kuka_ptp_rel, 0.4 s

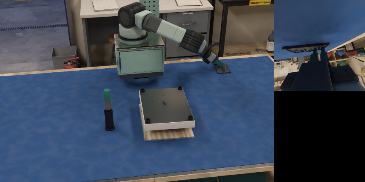R joints -41 96 57 118 9 -55 96, -55 496 23, -15 75 -65, -98 -20 0, 14. Camera 1823 -196 1024, -85 8 -52, 11 99 -3

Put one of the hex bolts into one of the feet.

PTP_REL {A1 -0.04, A2 0.38, A3 -0.15, A4 -0.30, A5 -0.38, A6 0.00, A7 0.06}
GRIP(8.0)
